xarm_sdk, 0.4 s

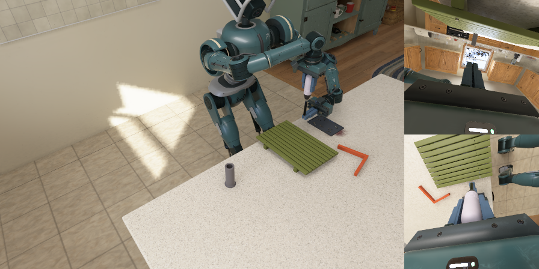R 471 -21 282, 0 1 -100, -100 0 0, 33. L 471 -8 118, 0 -99 -12, 100 0 0, 2. Base. Camera 1204 -991 1010, -67 38 -64, 56 83 -9
right.set_servo_cartesian([470.5, -20.9, 281.9, -179.9, 0.8, -89.8])
right.set_gripper_position(257)
left.set_servo_cartesian([470.7, -8.2, 117.7, -179.5, 82.9, 90.6])
left.set_gripper_position(13)
base.move(0.0, 0.0, 0.0)

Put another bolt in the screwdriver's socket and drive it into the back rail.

right.set_servo_cartesian([470.4, -20.9, 280.4, -179.9, 0.7, -89.8])
right.set_gripper_position(0)
left.set_servo_cartesian([470.6, -8.1, 126.4, -180.4, 83.3, 89.7])
left.set_gripper_position(0)
